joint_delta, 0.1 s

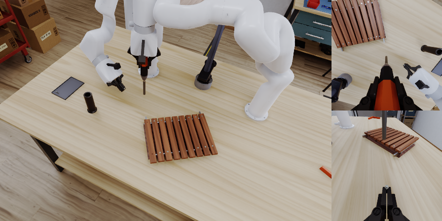R joints -52 1 9 156 49 70 -162, 316 -357 80, 18 81 -56, 98 -19 5, 2. L joints 39 31 37 66 -18 87 -83, 333 -211 311, 0 -1 -100, 41 -91 1, 30. Camera 958 134 887, -59 -21 -78, -42 90 8

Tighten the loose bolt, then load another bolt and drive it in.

R518560514523578549452498 L508502501509500489512470
